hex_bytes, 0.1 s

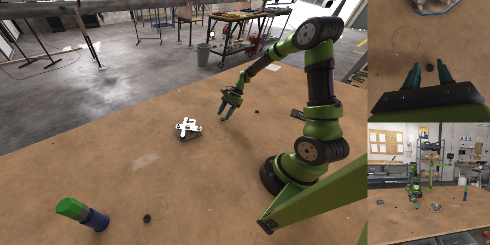R 219 510 575, -34 90 -25, -59 0 81, 42. Camera 550, 0 70 71, 100 0 0

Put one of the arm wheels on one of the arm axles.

7EF8008238008008008DB
